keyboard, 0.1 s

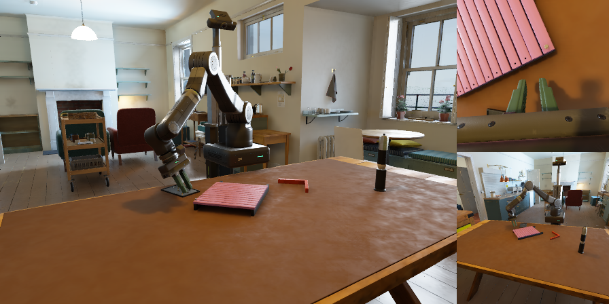R -161 350 1132, 44 90 -1, -56 27 -79, 19. Base. Camera 415, 0 19 98, 100 1 0

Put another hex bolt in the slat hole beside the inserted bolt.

> a8 f1 w15 i5 e5
